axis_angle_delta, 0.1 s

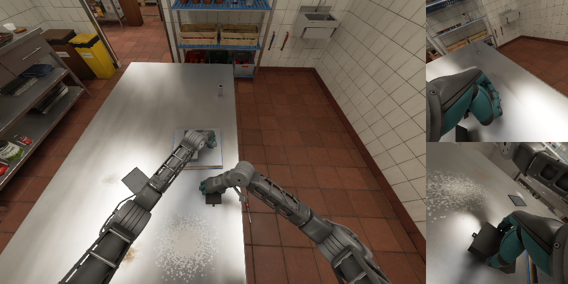R 401 -4 791, 0 0 -100, -3 100 0, 62, tips 15 10 124, 21 87 126, 4 87 125, -12 88 121. L 664 -4 797, -3 -25 -97, -98 18 -2, 0, tips 18 -39 106, 19 -52 108, 7 -45 62, -10 -43 56. Base. Head 0 57. Camera 230 0 1481, 55 0 -84, 0 -100 0

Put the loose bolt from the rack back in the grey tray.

right position: 0.0 0.0 0.1; gripper: 4.7; thumb: 0.0 1.8 -0.2; index: 0.0 -0.9 0.0; middle: 0.0 -0.8 -0.1; ring: 0.0 -0.3 0.0
left position: 0.0 0.0 0.3; gripper: 0.0; thumb: 0.1 -0.5 -0.2; index: 0.1 0.7 -0.5; middle: 0.0 0.0 0.0; ring: 0.0 0.1 0.1
base: 0.0 0.0 0.0
